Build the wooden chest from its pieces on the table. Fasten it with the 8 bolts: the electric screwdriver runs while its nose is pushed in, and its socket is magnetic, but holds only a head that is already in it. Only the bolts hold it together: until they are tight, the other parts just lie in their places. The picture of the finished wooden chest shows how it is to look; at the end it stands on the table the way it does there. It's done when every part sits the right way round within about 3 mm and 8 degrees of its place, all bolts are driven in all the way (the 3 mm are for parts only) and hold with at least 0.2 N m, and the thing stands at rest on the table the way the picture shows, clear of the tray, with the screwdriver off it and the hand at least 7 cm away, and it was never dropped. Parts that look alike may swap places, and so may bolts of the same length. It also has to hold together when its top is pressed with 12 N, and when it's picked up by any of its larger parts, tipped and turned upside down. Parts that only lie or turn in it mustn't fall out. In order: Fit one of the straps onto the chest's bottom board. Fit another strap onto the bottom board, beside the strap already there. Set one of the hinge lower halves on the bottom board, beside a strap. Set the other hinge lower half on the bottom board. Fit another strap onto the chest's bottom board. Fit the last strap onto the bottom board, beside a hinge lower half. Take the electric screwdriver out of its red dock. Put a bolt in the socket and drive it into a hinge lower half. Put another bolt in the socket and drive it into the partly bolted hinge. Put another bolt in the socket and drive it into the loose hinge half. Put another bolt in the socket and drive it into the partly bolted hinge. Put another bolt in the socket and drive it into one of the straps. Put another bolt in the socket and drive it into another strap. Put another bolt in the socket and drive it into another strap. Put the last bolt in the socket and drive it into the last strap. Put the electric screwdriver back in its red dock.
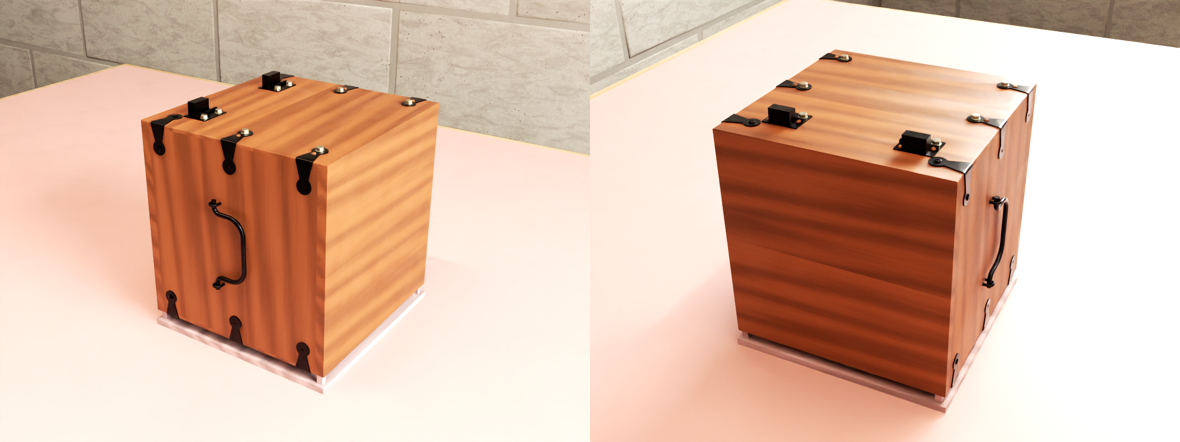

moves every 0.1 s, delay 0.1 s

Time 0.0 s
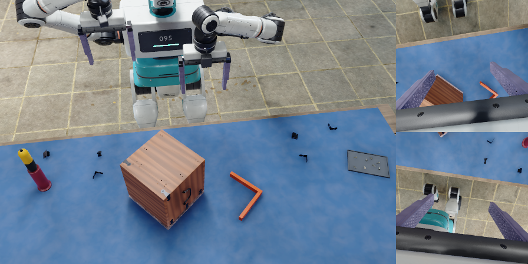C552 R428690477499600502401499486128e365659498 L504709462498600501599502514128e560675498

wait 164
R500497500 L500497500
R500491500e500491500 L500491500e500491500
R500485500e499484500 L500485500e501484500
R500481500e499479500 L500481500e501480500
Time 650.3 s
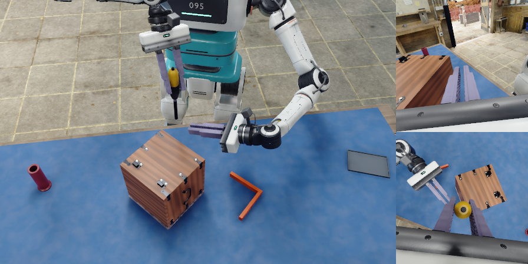C552 R482677428514590459406499467030e402628483 L494724431409526531532500595008e599708470

R470505481499525500500 L541491487500500500540
R474510485499520500500 L541486488500500500540
R484514491499512500500e501500500 L539484490500501500526
R493514496499506501500 L535484491
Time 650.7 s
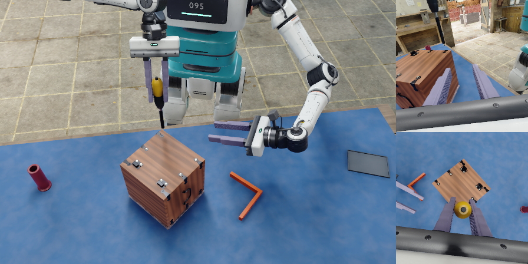C552 R470680421500590456400500499030e403627483 L513719425409526531532500595048e606703471

R499509499 L529485492
R501506500 L520488494
R501503500 L512493496
L506496497
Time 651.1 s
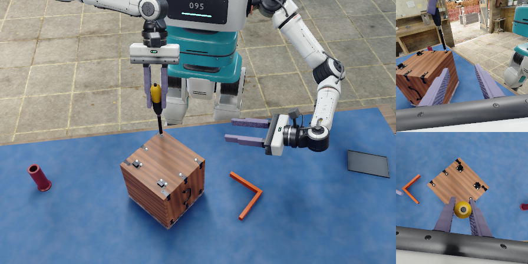C552 R470685420498589455400499503030e403628483 L524714422409526532533500594059e610699471

hold
L500499500
hold
hold
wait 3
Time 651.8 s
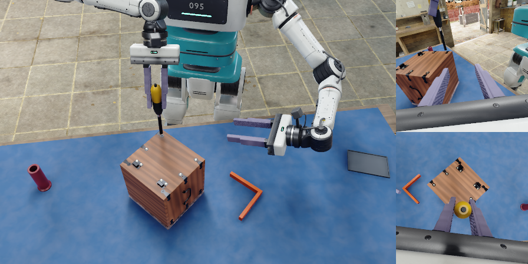C552 R470685420498590455400499502030e403628483 L525713422409526532533500594059e610698471

hold
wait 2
R500500501
R500501501
R501502501
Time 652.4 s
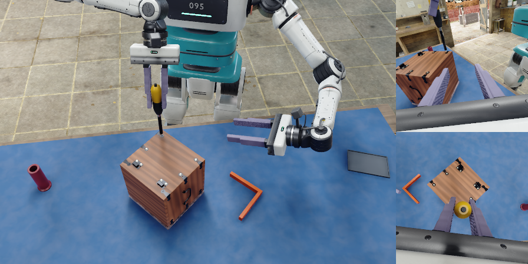C552 R470685420498589455400499502030e403628483 L525713422409526532533500594059e610698471

R501502501
R500502501
hold
R499500500
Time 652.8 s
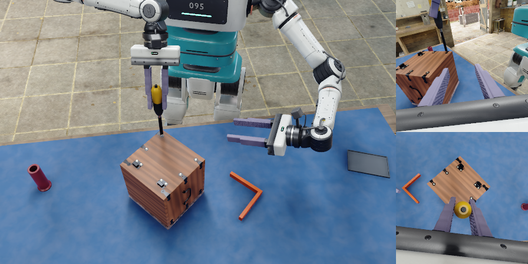C552 R470686420498590455400499502030e403628483 L525713422409526532533500594059e610698471

R500500500
R501501500
hold
hold
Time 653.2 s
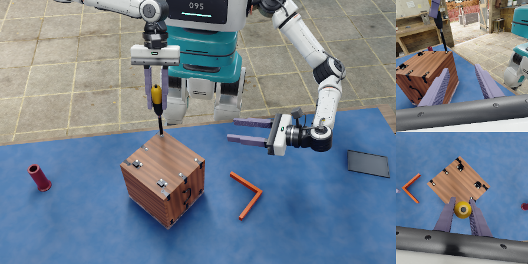C552 R470686420497589455400498502030e403628483 L525713422409526532533500594059e610698471

R500503500
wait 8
R500502500
R500500500
R501500499
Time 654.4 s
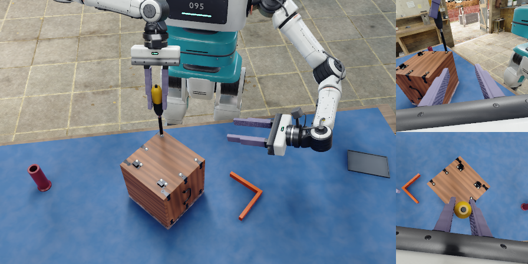C552 R470686420497589455400498502030e403628483 L525713422409526532533500594059e610698471

R502501499
R501501499500500499500
R500501499
R499502499
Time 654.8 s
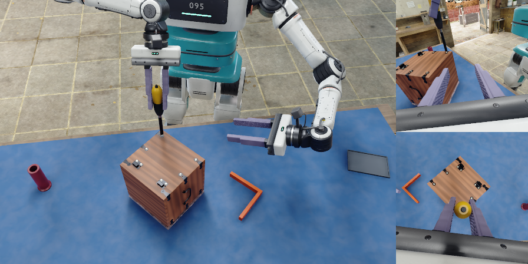C552 R470686420498590456400499502030e403628482 L525713422409526532533500594059e610698471

R500502500
R500503500
hold
R500503500
hold
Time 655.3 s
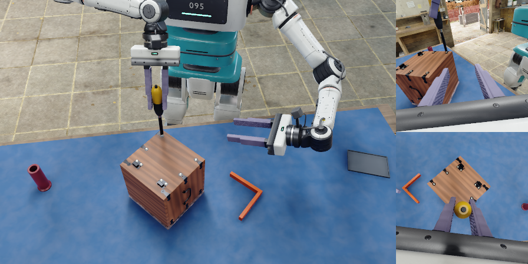C552 R470686420498590456400499502030e403629482 L525713422409526532533500594059e610698471

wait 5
R500502499
R501500499
R501500499
R501501498
hold
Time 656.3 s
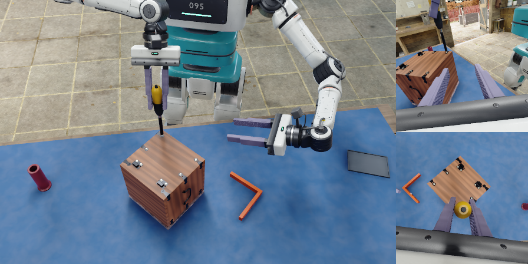C552 R470686420498590456400499502030e403628482 L525713422409526532533500594059e610698471

hold
R499501499
R499501500
hold
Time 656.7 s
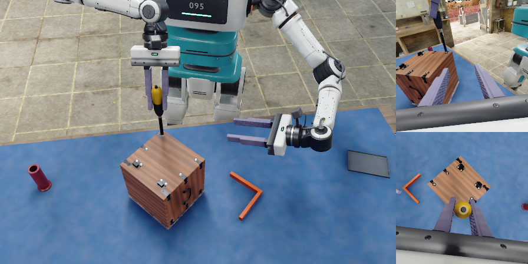C552 R470686420498590456400499502030e403629482 L525713422409526532533500594059e610698471

R499501501
R500501501
hold
R501501500
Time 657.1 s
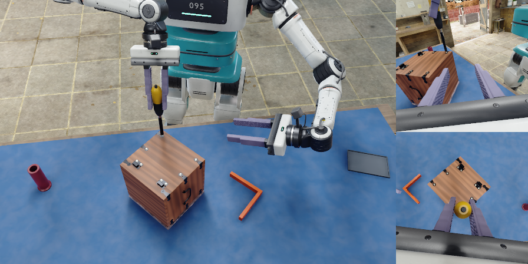C552 R470686420498589455400499502030e403629483 L525713422409526532533500594059e610698471

R502501499
R501501499
R500502499
R499503499
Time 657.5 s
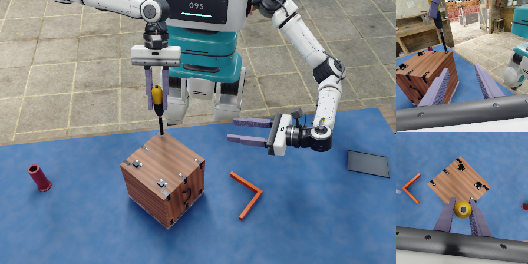C552 R470686420498590456400499503030e404628482 L525713422409526532533500594059e610698471

R499503500
hold
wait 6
R500501499
R500500499
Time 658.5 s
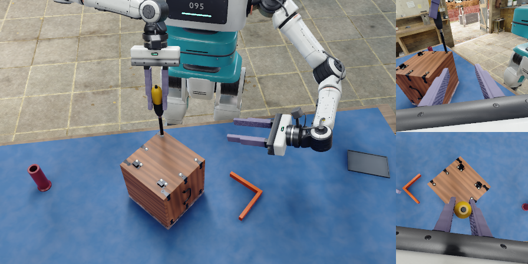C552 R470686420498590456400499502030e403629482 L525713422409526532533500594059e610698471

R500499499
R499500499
hold
R499500500
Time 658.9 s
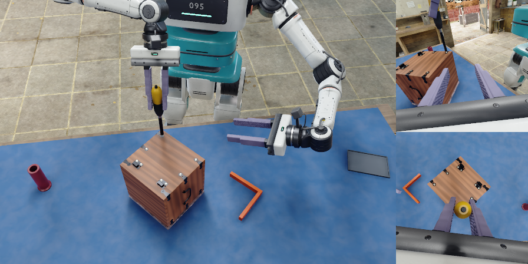C552 R470686420498590456400499502030e403629482 L525713422409526532533500594059e610698471

R499500501
R500499502
hold
R502499501
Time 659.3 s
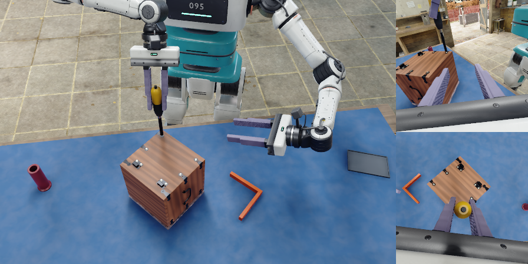C552 R470686420498590455400499502030e402629483 L525713422409526532533500594059e610698471

R502500500
R501500499
R501499499
R500499498
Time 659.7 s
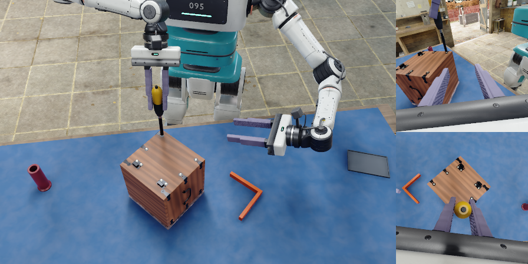C552 R470687420498590456400499503030e403629482 L525713422409526532533500594059e610698471

R500499499
R500500501
R500501502
R500501501
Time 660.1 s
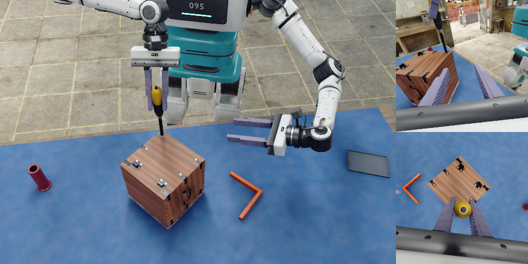C552 R470687420498590456400499502030e403629482 L525713422409526532533500594059e610698471

hold
R500500500
hold
hold
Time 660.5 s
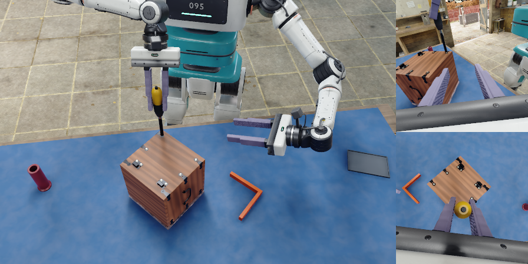C552 R470687420498590456400499502030e403629482 L525713422409526532533500594059e610698471

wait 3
R500500500
R500501500
R500502501
R501503501
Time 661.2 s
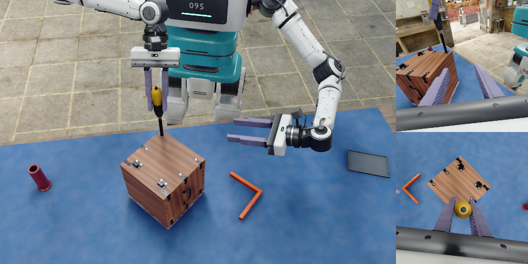C552 R470687420498590456400499502030e403629482 L525713422409526532533500594059e610698471

R500504500
R500505500
R500505500
R500505500
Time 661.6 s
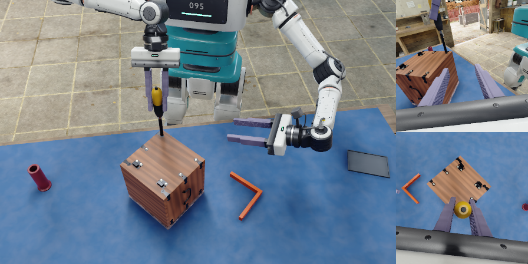C552 R470688420498589455400499502030e403629482 L525713422409526532533500594059e610698471

R500505500
hold
hold
hold
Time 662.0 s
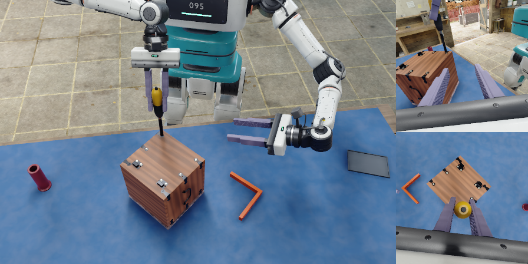C552 R470688420498589455400499502030e403629482 L525713422409526532533500594059e610698471

hold
hold
hold
hold
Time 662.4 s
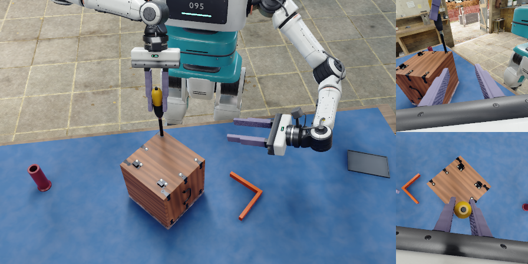C552 R470688420498589455400499502030e403630482 L525713422409526532533500594059e610698471

hold
hold
hold
R500505500
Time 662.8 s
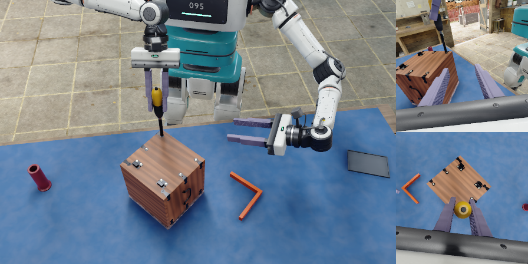C552 R470688420498589455400499502030e403630482 L525713422409526532533500594059e610698471

hold
R500506500
R499506500
R499506500
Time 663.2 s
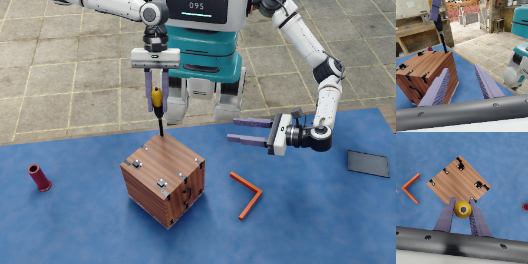C552 R470688420498589455400499502030e403630482 L525713422409526532533500594059e610698471

hold
R500506500
hold
R499506501
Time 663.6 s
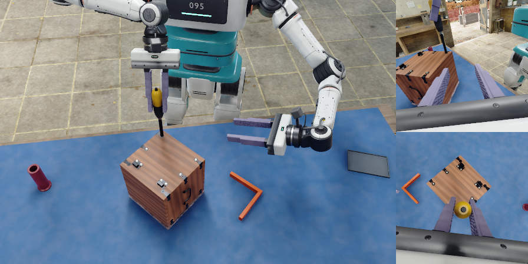C552 R470689420498589455400499502030e403630482 L525713422409526532533500594059e610698471

hold
R499506500
R500506500
hold
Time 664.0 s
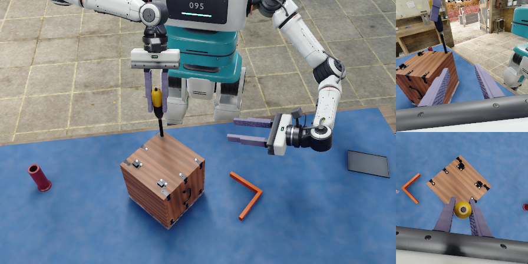C552 R470689420498589455400499502030e402630482 L525713422409526532533500594059e610698471

hold
hold
hold
hold
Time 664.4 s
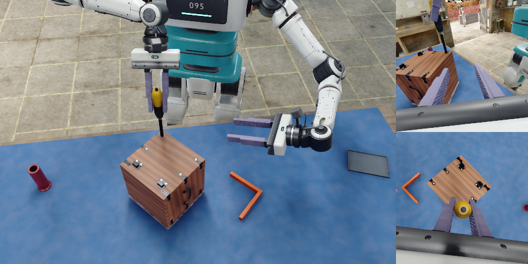C552 R470689420498589455400499502030e403630482 L525713422409526532533500594059e610698471

hold
hold
hold
hold
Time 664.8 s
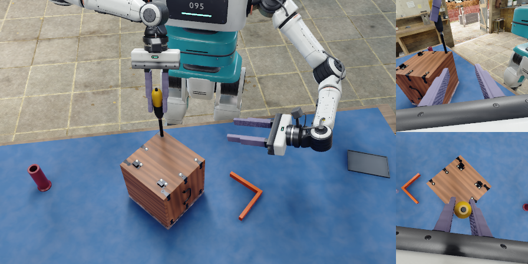C552 R470689420498589455400499502030e403630482 L525713422409526532533500594059e610698471

hold
hold
hold
hold
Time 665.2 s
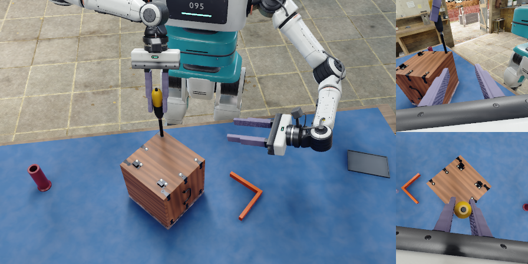C552 R470689420498589455400499502030e403630482 L525713422409526532533500594059e610698471

hold
hold
hold
hold
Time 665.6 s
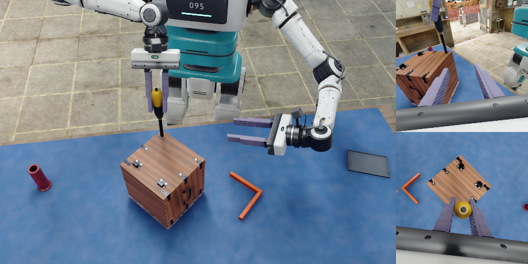C552 R470689420498589455400499502030e403630482 L525713422409526532533500594059e610698471

hold
hold
hold
hold
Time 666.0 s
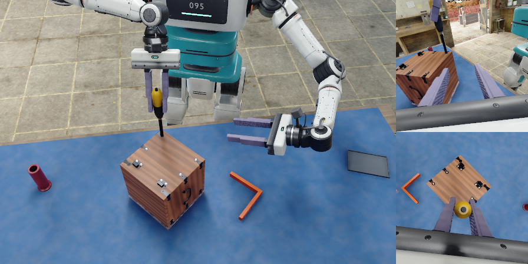C552 R470689420498589455400499502030e403630482 L525713422409526532533500594059e610698471

hold
hold
hold
hold
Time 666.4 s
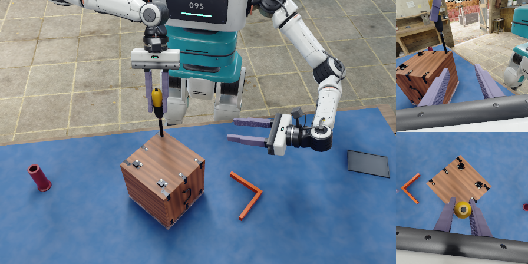C552 R470689420498589455400499502030e403630482 L525713422409526532533500594059e610698471

hold
hold
hold
hold
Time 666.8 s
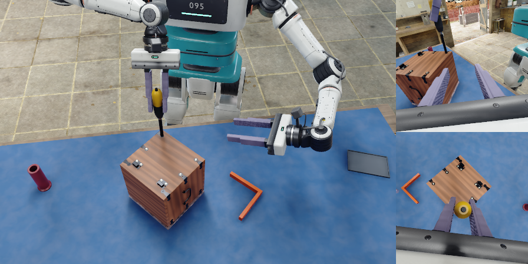C552 R470689420498589455400499502030e403630482 L525713422409526532533500594059e610698471

hold
hold
hold
hold
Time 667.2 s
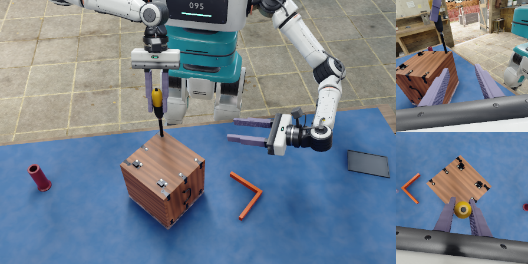C552 R470689420498589455400499502030e403630482 L525713422409526532533500594059e610698471

hold
hold
hold
hold
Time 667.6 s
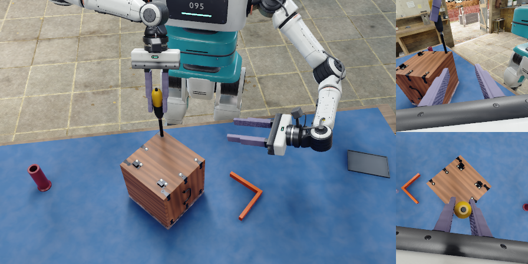C552 R470689420498589455400499502030e403630482 L525713422409526532533500594059e610698471

hold
hold
hold
hold
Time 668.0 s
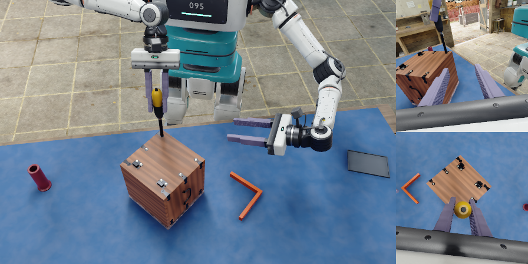C552 R470689420498589455400499502030e403630482 L525713422409526532533500594059e610698471

hold
hold
hold
hold
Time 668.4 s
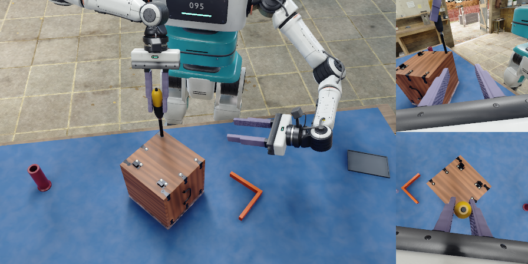C552 R470689420498589455400499502030e403630482 L525713422409526532533500594059e610698471

hold
hold
hold
hold
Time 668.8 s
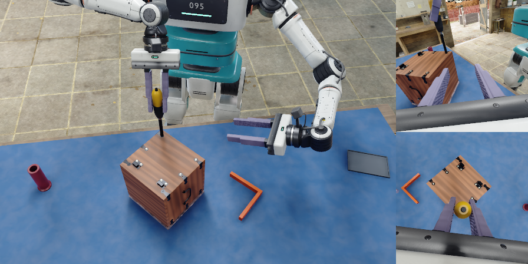C552 R470689420498589455400499502030e403630482 L525713422409526532533500594059e610698471

hold
hold
hold
hold
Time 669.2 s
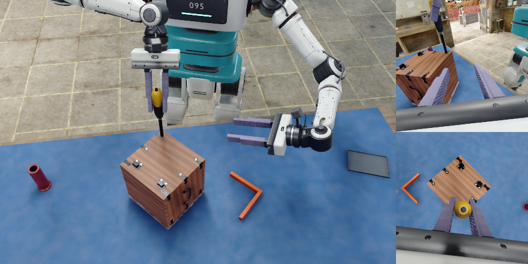C552 R470689420498589455400499502030e403630482 L525713422409526532533500594059e610698471

hold
hold
hold
hold
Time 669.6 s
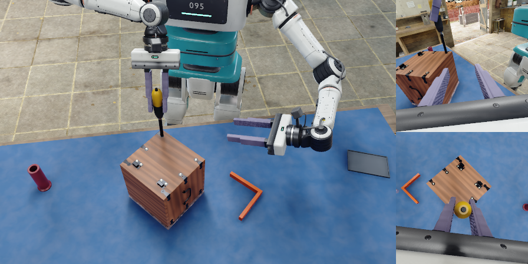C552 R470689420498589455400499502030e403630482 L525713422409526532533500594059e610698471

hold
hold
hold
hold
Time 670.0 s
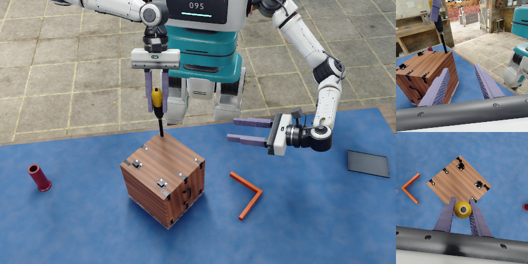C552 R470689420498589455400499502030e403630482 L525713422409526532533500594059e610698471

hold
hold
hold
hold
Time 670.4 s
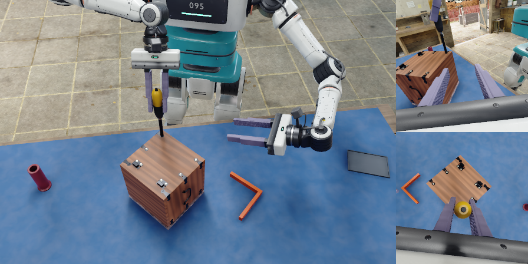C552 R470689420498589455400499502030e403630482 L525713422409526532533500594059e610698471

hold
hold
R499504500
R499501500
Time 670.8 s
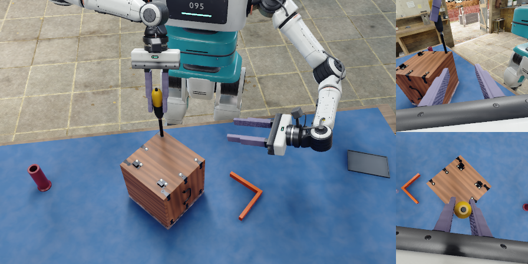C552 R470689420498589455400499502030e403630482 L525713422409526532533500594059e610698471

R499496500
R500489500
R493480499501502500500
R477474497501505500500
